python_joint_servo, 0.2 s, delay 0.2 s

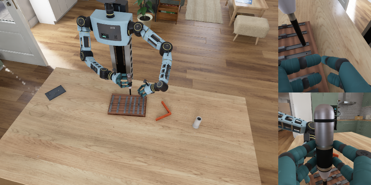R joints 35 -5 -53 75 97 -25 19, 482 261 203, 23 97 2, 97 -23 0, 25, tips 19 -21 131, 19 21 130, -19 21 130, -19 -21 130. L joints 51 67 -70 68 137 -85 -21, 439 327 78, -12 -81 -57, -99 15 0, 0, tips 1 0 132, 19 -13 105, -19 -13 106, -19 13 106. Torso joints 662. Base. Camera 1331 548 1166, -62 -15 -77, -23 97 -1
right.servo_j([0.604, -0.080, -0.927, 1.303, 1.698, -0.431, 0.339])
right.gripper.move(0.025)
right.move_thumb(0.019, -0.021, 0.131)
right.move_index(0.019, 0.021, 0.130)
right.move_middle(-0.019, 0.021, 0.130)
right.move_ring(-0.019, -0.021, 0.130)
left.servo_j([0.896, 1.168, -1.225, 1.194, 2.387, -1.475, -0.373])
left.gripper.move(0.000)
left.move_thumb(0.001, 0.000, 0.132)
left.move_index(0.019, -0.013, 0.105)
left.move_middle(-0.019, -0.013, 0.106)
left.move_ring(-0.019, 0.013, 0.106)
torso.move(0.662)
base.move(0.000, 0.000, 0.000)

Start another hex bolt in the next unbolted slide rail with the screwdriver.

right.servo_j([0.578, -0.123, -0.898, 1.237, 1.736, -0.454, 0.238])
right.gripper.move(0.010)
right.move_thumb(0.018, 0.000, 0.122)
right.move_index(0.018, -0.010, 0.115)
right.move_middle(-0.020, -0.010, 0.115)
right.move_ring(-0.019, 0.010, 0.115)
left.servo_j([0.889, 1.149, -1.227, 1.160, 2.383, -1.480, -0.393])
